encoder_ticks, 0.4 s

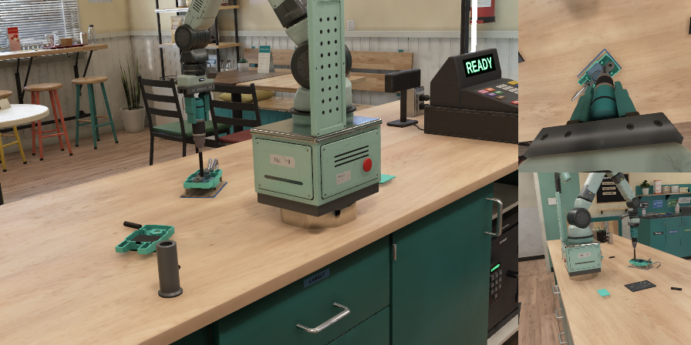R joints -13 25 -4 122 2 33 7, 392 37 224, 0 0 -100, 0 100 0, 36. Camera -1038 1251 552, 68 -69 -26, -72 -69 -5
1903,2329,2007,3436,2076,2423,2133,36

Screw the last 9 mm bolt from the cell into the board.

1905,2332,2008,3432,2077,2425,2131,0
